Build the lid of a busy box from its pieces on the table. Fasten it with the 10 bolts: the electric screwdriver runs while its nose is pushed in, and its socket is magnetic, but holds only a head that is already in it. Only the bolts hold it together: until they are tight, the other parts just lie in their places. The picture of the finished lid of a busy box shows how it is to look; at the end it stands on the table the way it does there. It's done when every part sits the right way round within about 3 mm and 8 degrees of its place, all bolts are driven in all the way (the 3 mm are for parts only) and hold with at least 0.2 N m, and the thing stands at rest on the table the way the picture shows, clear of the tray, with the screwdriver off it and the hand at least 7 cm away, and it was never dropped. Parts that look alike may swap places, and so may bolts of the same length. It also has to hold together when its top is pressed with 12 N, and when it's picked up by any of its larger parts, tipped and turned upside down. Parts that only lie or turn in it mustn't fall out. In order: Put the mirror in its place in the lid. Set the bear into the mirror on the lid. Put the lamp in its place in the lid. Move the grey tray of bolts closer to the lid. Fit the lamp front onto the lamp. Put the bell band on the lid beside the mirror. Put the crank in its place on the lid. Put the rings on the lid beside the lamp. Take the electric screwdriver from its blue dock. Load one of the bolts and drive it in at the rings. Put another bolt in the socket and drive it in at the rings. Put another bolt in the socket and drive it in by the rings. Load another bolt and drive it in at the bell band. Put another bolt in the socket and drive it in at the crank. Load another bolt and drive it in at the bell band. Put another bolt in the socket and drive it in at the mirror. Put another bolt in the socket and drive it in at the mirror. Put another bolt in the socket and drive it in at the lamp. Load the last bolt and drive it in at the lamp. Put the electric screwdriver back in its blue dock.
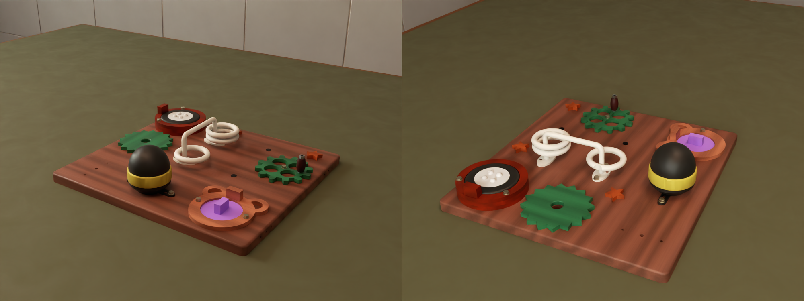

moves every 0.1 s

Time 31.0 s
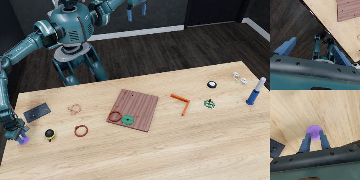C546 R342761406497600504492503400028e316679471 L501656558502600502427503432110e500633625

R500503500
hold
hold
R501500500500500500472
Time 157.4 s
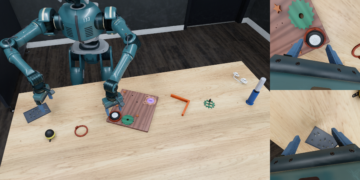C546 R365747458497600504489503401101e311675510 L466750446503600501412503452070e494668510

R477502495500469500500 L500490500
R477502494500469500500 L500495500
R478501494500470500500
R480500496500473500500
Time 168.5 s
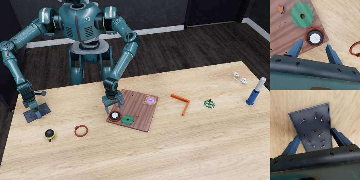C546 R343764459495600501558503419096e304683516 L466747446503600501412503452070e495667510

hold
hold
hold
hold
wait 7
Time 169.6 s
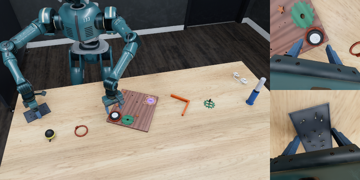C546 R343764459495600501558503419096e304683516 L466747446503600501412503452070e495667510

hold
hold
hold
hold
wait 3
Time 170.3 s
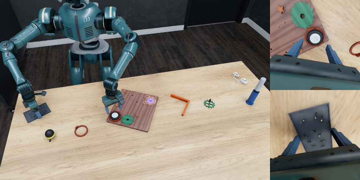C546 R343764459495600501558503419096e304683516 L466747446503600501412503452070e495667510

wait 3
L500500501
R499498500 L502498505
R500497500 L505495511
R502493500 L509492519
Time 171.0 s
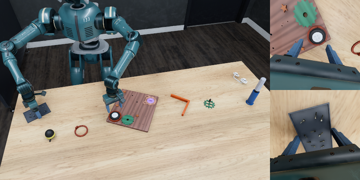C546 R343764459495600501558503419096e304683516 L467746448503600501412503452070e498666512

R506490502500499500500 L513489528e526483518
R514488505500498500500e500493498 L517485535
R522487510500497500500 L520482541
R530489514499495500500 L520481543
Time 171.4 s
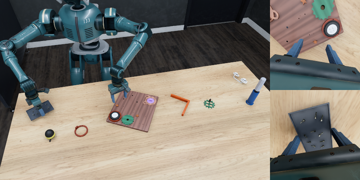C546 R348761461495600501560504420096e304681515 L474740462503600500412503452070e511658522

R535495518500494500500 L520483544
R536497520500494500500 L519484542
R536496520500494500500 L518485539
R537496520500494500500 L516486535e524506532
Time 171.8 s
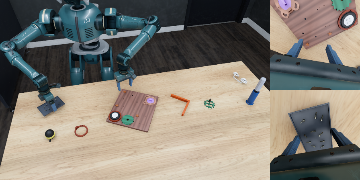C546 R365760471495600500568503427096e307681513 L483732482503600500412502452070e525656538

R537497519500494499500 L514489529501500500500
R537498519500494499500 L510493520
R536498519500495500500 L505496511
R537498520500494500500 L502498505501500500500
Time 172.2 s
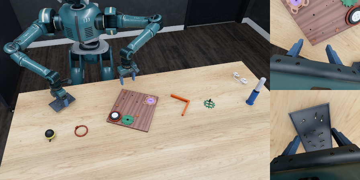C546 R381760479495600499574503432096e315682509 L487729489503600501412503452070e531658547

R537498520500494500500
R537498519500494500500
R538498519500494500500
R538498519500494499500
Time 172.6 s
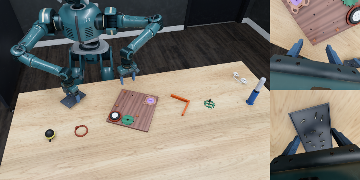C546 R397761487495600499580503440096e326683505 L487729489502600501412503452070e531658547

R536498519500494499500
R537498519500494500500
R537497519500495500500
R535497519500495500500
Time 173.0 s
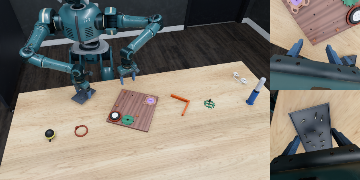C546 R413761496495600499584503446096e339685503 L487729489502600502412503452070e531658547

R531498517500495500500
R526500514500496500500
R518501509500497500500
R509503505
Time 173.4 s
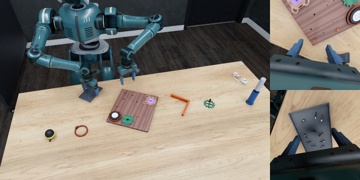C546 R422762501495600498587504451096e349687502 L487729489502600502412503452070e531658547

R504504502
R501503501
R500501500
R500501500
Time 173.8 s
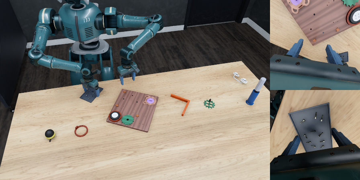C546 R423764501495600498587503451096e350688503 L487729490502600501412503452070e531658547

R500502500
hold
hold
hold
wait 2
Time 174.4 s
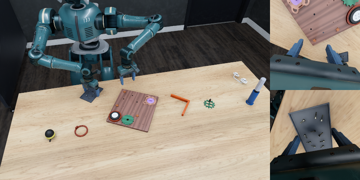C546 R423764501495600498587503451096e350688503 L487729490502600501412503452070e531658547

hold
hold
hold
hold
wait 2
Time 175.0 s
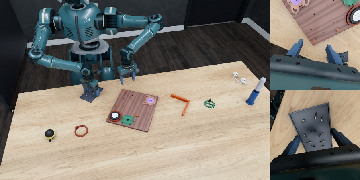C546 R423764501495600498587503451096e350688503 L487729490502600501412503452070e531658547

hold
hold
hold
hold
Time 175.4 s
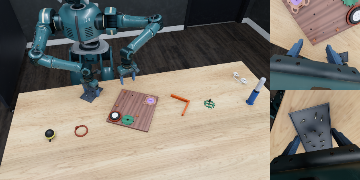C546 R423764501495600498587503451096e350688503 L487729490502600501412503452070e531658547

hold
hold
hold
hold
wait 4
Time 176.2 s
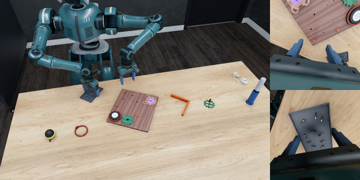C546 R423764501496600498587503451096e350688503 L487729490502600501412503452070e531658547

hold
hold
hold
hold
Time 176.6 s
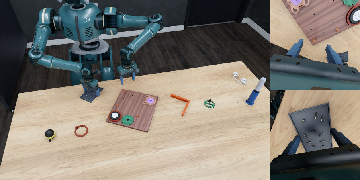C546 R423764501495600498587503451096e350688503 L487729490502600501412503452070e531658547

hold
hold
hold
hold
hold
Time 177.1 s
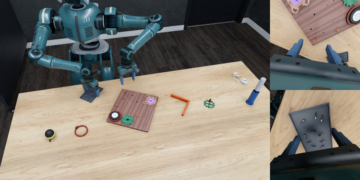C546 R423764501495600498587503451096e350688503 L487729490502600501412503452070e531658547

hold
hold
hold
hold
hold
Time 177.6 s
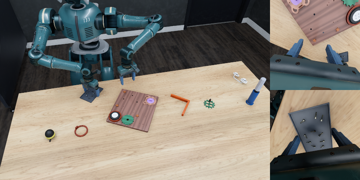C546 R423764501495600498587503451096e350688503 L487729490502600501412503452070e531658547

hold
hold
hold
hold
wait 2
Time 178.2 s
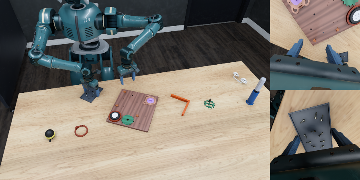C546 R423764501495600498587503451096e350688503 L487729490502600501412503452070e531658547

hold
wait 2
R500502500500500500500
hold
hold
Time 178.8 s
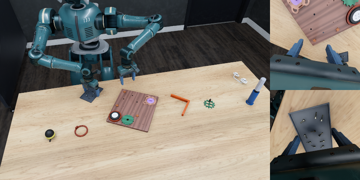C546 R423764501496600498587503451096e350688503 L487729490502600501412503452070e531658547

hold
hold
hold
hold
hold
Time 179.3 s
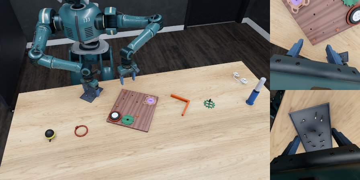C546 R423764501495600498587503451096e350688503 L487729490502600501412503452070e531658547

hold
hold
hold
hold
hold
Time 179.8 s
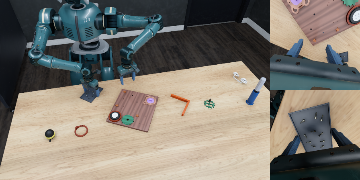C546 R423764501495600498587503451096e350688503 L487729490502600501412503452070e531658547

hold
hold
R500505500499500500514
hold
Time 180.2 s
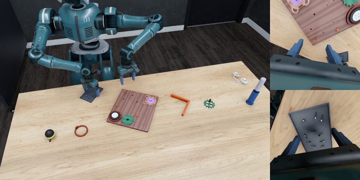C546 R423764501496600498587503451101e350688503 L487729490502600501412503452070e531658547

hold
hold
R497503502
R497498501
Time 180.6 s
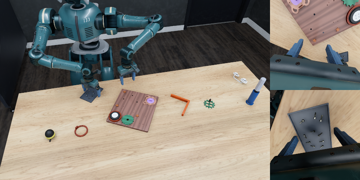C546 R423764501495600498587503451110e351688503 L487729490502600501412503452070e531658547

R498490501
R500478500
R501473500
R500476500
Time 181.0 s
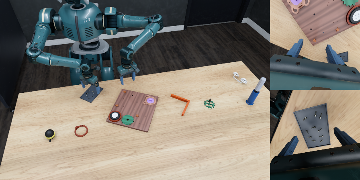C546 R423755501495600498587503451110e349684502 L487729490502600501412503452070e531658547

R500484501
R500493501
R500498500
hold
hold
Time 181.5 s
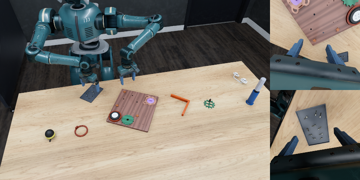C546 R423752501495600498587503451110e349681501 L487729490502600501412503452070e531658547

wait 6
B500500503
B500501514
B500503530
B500505546
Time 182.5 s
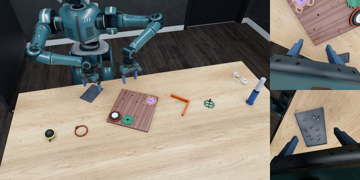C546 R427752502495600497589503455110e353681499 L491729493502600502414503448070e533658553

B500506558
B500506565
B499506567
L500500500 B499506565
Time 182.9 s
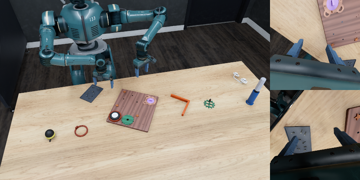C546 R446752508496600497596503473110e374681491 L511729511502600502426503433070e541658578

B500506559
B500505548
B500503532
B500501516
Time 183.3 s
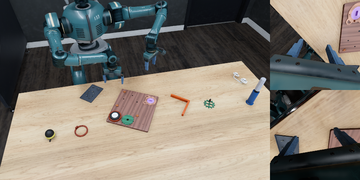C546 R460752515496600496599503487110e392681488 L524730528501600502436503423070e544658599

B500501509
B501502518
B502503535
B502504550
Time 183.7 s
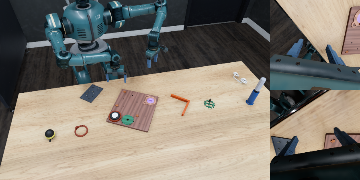C546 R466752518497600496600503493110e399681487 L528729535502600502441503419070e544658606

B502506561
B502506566
B502506568
B502506563
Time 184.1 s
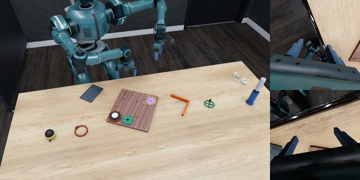C546 R482752531497600495599503513110e422681487 L540729560501600502458503409070e541658633

B502505555
B501504543
B501502529
B500501512
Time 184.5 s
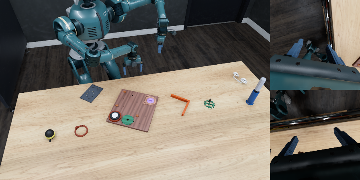C546 R492752542498600495597503526110e438681490 L545729578501600502471502404070e537658650

hold
hold
hold
hold
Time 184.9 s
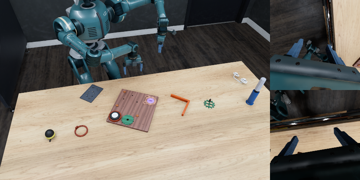C546 R492752542498600495596503526110e439681490 L545729578501600503471503404070e537658651

hold
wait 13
R500500500500500500460
R498500496500502500460
R495500492500505500460
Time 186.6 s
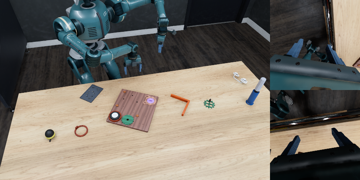C546 R491752541498600495597503525097e438681490 L545729578501600503471503404070e537658651

R489500483500510500460
R482500474500515500460
R476500466500520500460
R472500460500524500467
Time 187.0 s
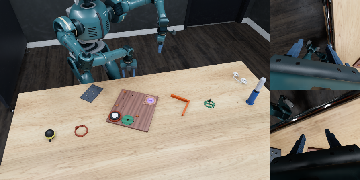C546 R483752529497600496600503499057e429681482 L545729578501600503471503404070e537658651

R470500457500525500500
R471501457500525500500
R471501459500525500500
R470500460500526501500
